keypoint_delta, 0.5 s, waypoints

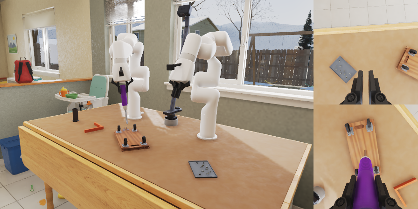R -194 195 1295, 12 97 -20, -99 9 -15, 31. L 92 158 992, -30 90 -31, -72 -1 69, 9. Camera 500, 0 21 98, 100 -2 0

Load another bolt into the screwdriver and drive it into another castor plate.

R465503546443510529505502551 L478475460552509479576509512
